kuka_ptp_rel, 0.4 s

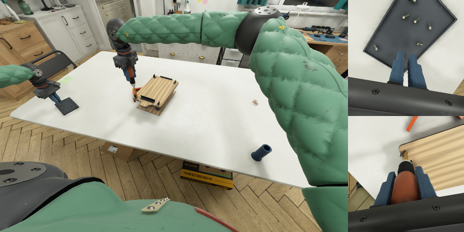R joints 100 -10 -96 79 -79 83 12, 657 392 225, 0 1 -100, 97 -26 0, 34. L joints 37 96 -58 88 96 -69 -98, 534 893 40, -1 0 -100, -100 1 1, 9. Torso joints 607. Camera 136 29 602, 63 15 -76, 24 -97 1

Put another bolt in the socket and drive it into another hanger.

R: PTP_REL {A1 -0.06, A2 0.17, A3 -0.05, A4 0.00, A5 -0.05, A6 -0.03, A7 -0.17}
R: GRIP(0.0)
L: GRIP(9.3)
